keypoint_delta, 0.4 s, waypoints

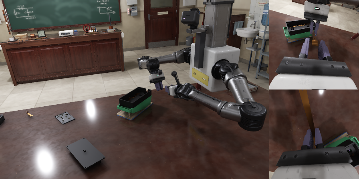R 136 565 1258, 21 86 -47, -91 -1 -42, 10. L 186 518 1150, -40 25 88, 91 3 40, 29. Base. Camera 779, -2 41 91, 100 6 0

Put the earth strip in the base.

R498501502488500497506501506 L520488459499501500499501500 B500500500
